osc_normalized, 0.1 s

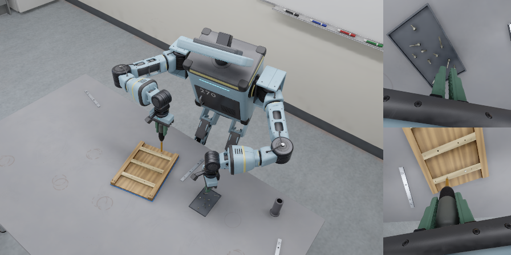R 439 -135 966, 0 1 -100, 0 -100 -1, 31. L 515 178 807, 0 0 -100, -76 -65 0, 8. Base. Camera 1486 517 2212, -65 -30 -70, -48 87 7

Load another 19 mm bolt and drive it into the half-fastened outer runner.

[0.000, -0.001, -0.019, -0.004, 0.005, 0.000, 1.00, 0.000, 0.000, 0.000, 0.000, 0.000, 0.000, 0.84, 0.000, 0.000, 0.000]
